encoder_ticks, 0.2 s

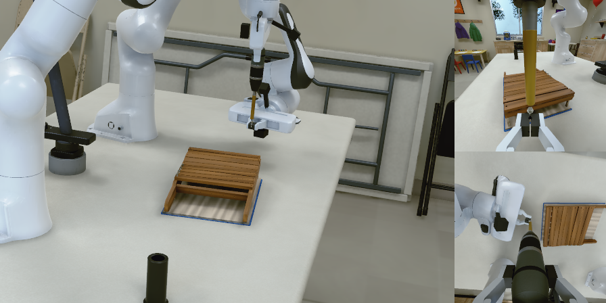R joints 34 30 28 79 -15 74 56, 460 215 337, 0 0 -100, 11 -99 0, 37. L joints -36 32 27 134 61 81 21, 462 228 130, -20 -98 -7, -98 20 0, 2. Camera 830 -1692 751, -21 92 -34, 97 25 8
2434,2395,2371,2943,1882,2893,2689,37,1637,2415,2351,3571,2736,2975,2291,2

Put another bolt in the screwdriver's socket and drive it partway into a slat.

2434,2394,2371,2942,1882,2894,2689,1,1637,2407,2354,3576,2741,2976,2294,5
